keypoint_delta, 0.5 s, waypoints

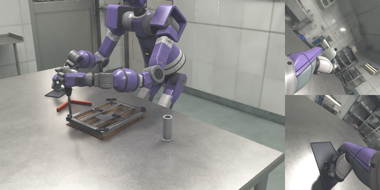R -493 635 1744, 0 100 0, -94 0 -35, 1, tips 18 35 106, 18 59 108, 6 43 74, -10 41 66. L -387 402 1345, -84 -5 54, 54 4 84, 0, tips 35 -64 103, 20 -38 67, 5 -38 66, -10 -34 61. Base. Camera 636, 0 35 94, 100 1 0

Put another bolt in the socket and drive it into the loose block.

R500502500496501499504500502t500504500i501495500m500500499r500500500 L500500500500501500500501500t499499499i500491490m501490492r499492490
